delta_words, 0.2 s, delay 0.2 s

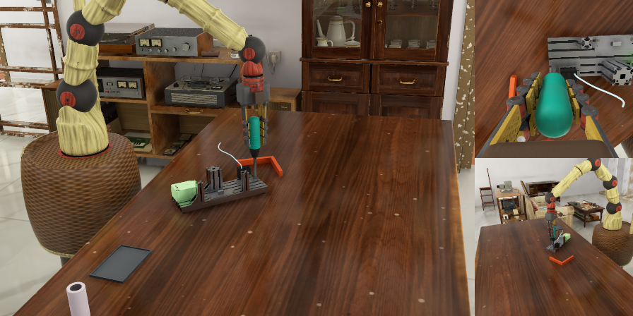R 25 643 1663, -1 100 1, -91 0 -42, 36. Base. Camera 809, -2 39 92, 100 4 0

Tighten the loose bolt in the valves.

R left 1 down 7 tipaway 0 close 10
